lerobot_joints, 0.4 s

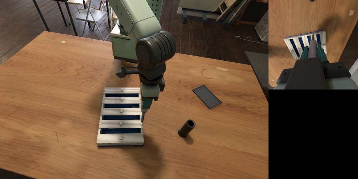R joints 12 50 50 92 -43 59 -53, 500 150 234, 1 0 -100, 97 25 1, 30. Camera 777 154 651, -61 -11 -79, -22 97 4
{"j1.pos": 11.7, "j2.pos": 49.6, "j3.pos": 49.9, "j4.pos": 91.5, "j5.pos": -42.7, "j6.pos": 59.4, "j7.pos": -53.5, "grip.pos": 32}

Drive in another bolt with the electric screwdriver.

{"j1.pos": 11.8, "j2.pos": 49.6, "j3.pos": 50.0, "j4.pos": 91.5, "j5.pos": -42.6, "j6.pos": 59.5, "j7.pos": -53.5, "grip.pos": 0}
